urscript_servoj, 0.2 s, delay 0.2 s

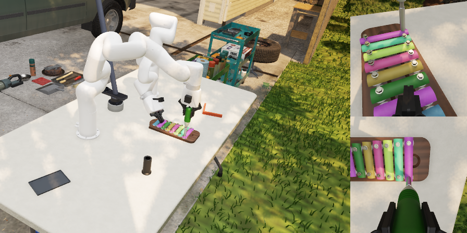R joints 5 17 29 105 -8 60 -55, 517 -48 184, -1 2 -100, 100 3 0, 35. L joints 40 11 24 152 -122 48 159, 331 -3 49, 78 -26 -57, -31 -95 1, 0. Camera 1058 -1475 1010, -35 80 -49, 88 46 12
servoj([0.0900, 0.2938, 0.5052, 1.8412, -0.1365, 1.0442, -0.9618]) # right
rq_move(154) # right
servoj([0.7038, 0.1909, 0.4163, 2.6481, -2.1245, 0.8324, 2.7699]) # left
rq_move(255) # left

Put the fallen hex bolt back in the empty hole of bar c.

servoj([0.1019, 0.3020, 0.5029, 1.8316, -0.1532, 1.0533, -0.9459]) # right
rq_move(182) # right
servoj([0.7017, 0.2013, 0.4131, 2.6491, -2.1274, 0.8307, 2.7696]) # left
rq_move(253) # left
